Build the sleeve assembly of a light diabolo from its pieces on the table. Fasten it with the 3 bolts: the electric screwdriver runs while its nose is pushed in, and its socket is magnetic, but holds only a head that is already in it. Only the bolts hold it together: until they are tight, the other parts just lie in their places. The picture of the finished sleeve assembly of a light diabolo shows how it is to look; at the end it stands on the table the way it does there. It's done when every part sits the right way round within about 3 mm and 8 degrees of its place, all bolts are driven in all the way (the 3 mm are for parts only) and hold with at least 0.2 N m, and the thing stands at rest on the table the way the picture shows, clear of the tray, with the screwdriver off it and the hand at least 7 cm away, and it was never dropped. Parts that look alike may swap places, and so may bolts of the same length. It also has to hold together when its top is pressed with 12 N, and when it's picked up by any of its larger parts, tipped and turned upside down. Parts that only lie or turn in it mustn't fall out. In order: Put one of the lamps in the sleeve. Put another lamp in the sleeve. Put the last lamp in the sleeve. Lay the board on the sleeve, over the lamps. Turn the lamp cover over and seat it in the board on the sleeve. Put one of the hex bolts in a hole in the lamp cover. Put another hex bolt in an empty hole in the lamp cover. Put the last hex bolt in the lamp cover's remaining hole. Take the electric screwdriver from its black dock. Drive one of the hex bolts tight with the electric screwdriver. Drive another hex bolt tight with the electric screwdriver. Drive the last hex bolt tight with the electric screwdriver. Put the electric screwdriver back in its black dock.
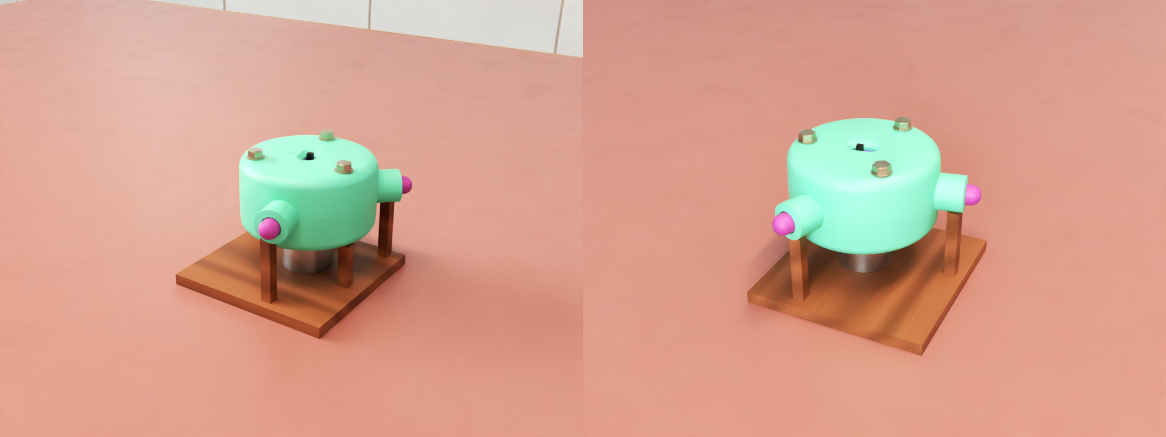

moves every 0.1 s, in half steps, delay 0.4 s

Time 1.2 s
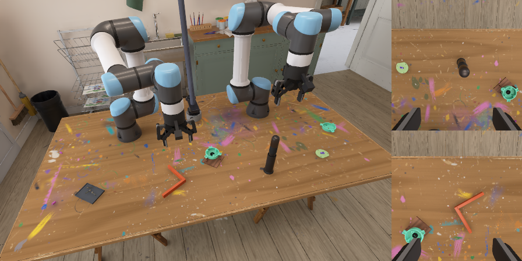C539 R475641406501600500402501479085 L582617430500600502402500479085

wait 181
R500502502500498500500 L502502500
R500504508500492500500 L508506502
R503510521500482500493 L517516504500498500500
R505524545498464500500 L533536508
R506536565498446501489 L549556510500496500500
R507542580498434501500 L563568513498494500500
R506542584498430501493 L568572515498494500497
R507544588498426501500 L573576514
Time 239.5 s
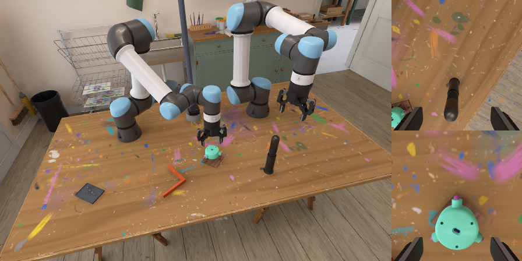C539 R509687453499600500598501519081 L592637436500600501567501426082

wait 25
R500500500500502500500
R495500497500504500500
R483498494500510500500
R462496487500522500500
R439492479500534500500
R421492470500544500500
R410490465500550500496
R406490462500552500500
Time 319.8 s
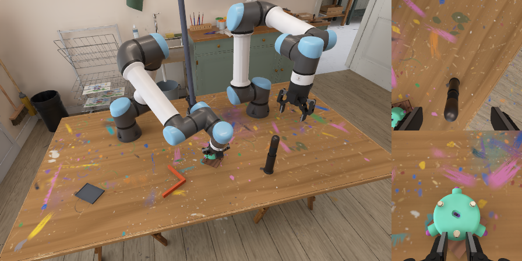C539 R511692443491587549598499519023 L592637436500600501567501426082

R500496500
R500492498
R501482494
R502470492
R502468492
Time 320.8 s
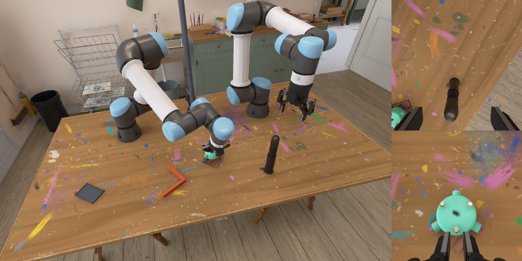C539 R511686441491587549598499519017 L592637436500600501567501426082

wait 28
R500498502500504498500 L497502497500502500500
R496496501500510498514 L489504493500504500488
R489492501501522496500 L473510485500512500500
R483488504502538492523 L455516474500520500487
R474486504505550489500 L445520466500524500500
R468490504509556488513 L443520465500524500500
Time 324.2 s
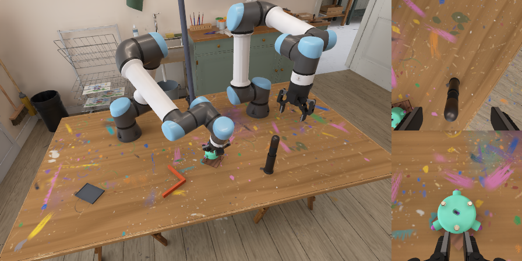C539 R511685441492586550598499518017 L591637436500600501567501425082

R468498506515560487500 L453516472500518500500
R470506505519558488512 L473510483498512501500
R474516504526556488500 L489506493
R481524503528554488510
R488530505530548489500 L500500500500500500500
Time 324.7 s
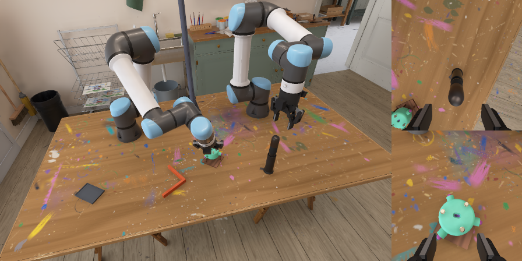C539 R506682441517584552598492481061 L580641429500600502553501415062

R498532510527540490500
R507536514522528493500
R518534519511514497500
R518526517504506499500
R513516514
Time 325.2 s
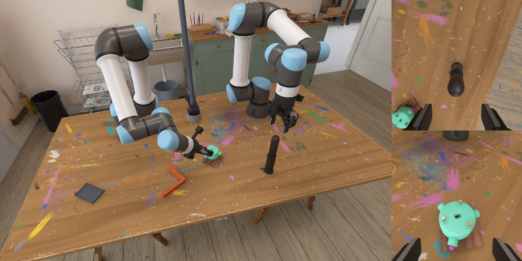C539 R500686442551568552575494434085 L576643426500600501548501412062

R505508505
hold
R500500500
hold
hold
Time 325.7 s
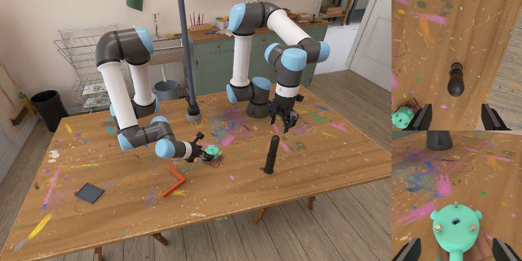C539 R503694446560561551565500424085 L576643426500600501548501412062

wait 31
L500500500500500500497
R501502502 L500510500
R505504503500500500496 L500524502500500500490
R509510506 L501544502
R514514512 L503560503
R515516514 L502568500
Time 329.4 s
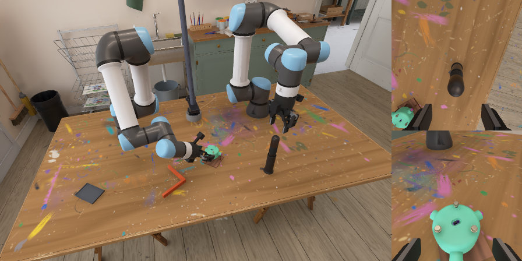C539 R503694447560561551565499424085 L576643426500600501548501412059

R515518514500502500497 L500568500
R513516514 L500562502
R512512511 L500556502
R509508506 L500540500
R505506503 L500522500
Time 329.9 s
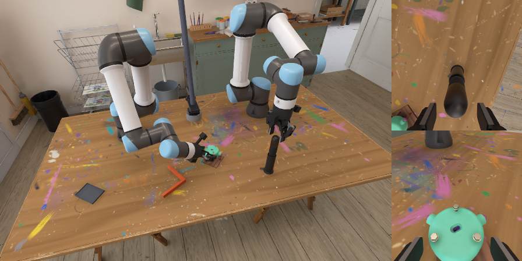C539 R506698449560561551565500424078 L576657427500600502548502412052

R503502503 L500512500
hold
R500500500 L500500500
hold
hold
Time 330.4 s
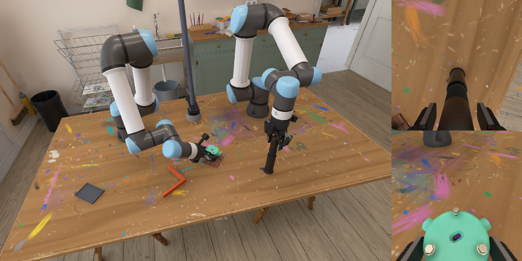C539 R509700451560561551565500424078 L576668427500600501548501412052

R500500500500500500496 L500500500500500500460
L500500500500500500460
L500500500500500500460
L500500500500500500467
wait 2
R500500500500500500497
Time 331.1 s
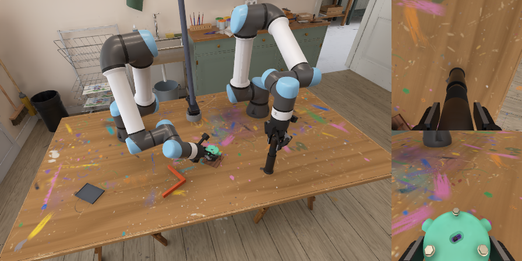C539 R509700451561561551565500424074 L576669427500600501548501412033

hold
R500500500500500500488
hold
hold
hold
hold
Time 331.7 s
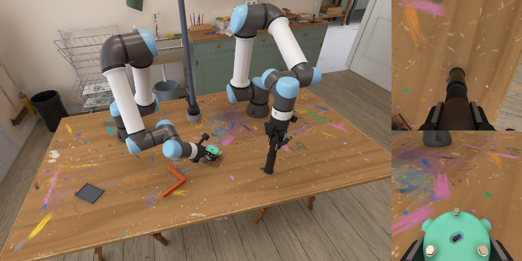C539 R509700451561561551565500424070 L576669427500600501548501412034

hold
hold
hold
hold
hold
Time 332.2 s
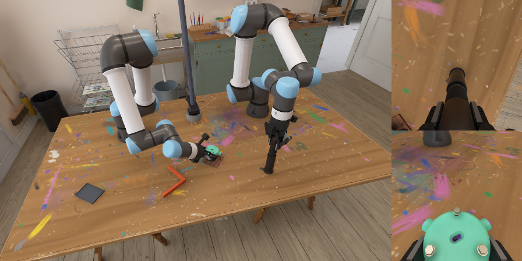C539 R509700451561561551565500424070 L576669427500600501548501412034

hold
hold
R500502500
hold
R500504500
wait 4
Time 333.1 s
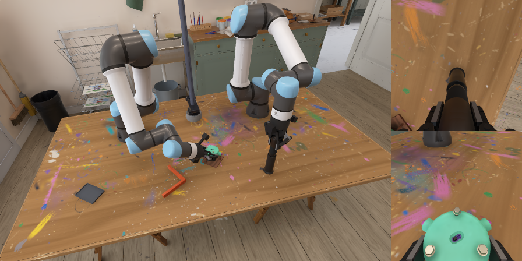C539 R509700451561561551565500424070 L576669427500600501548501412034

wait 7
L500498500
L500496500
L500486500
L500474500
L500454500
L500440502
L500426500
L502416500
L500414500
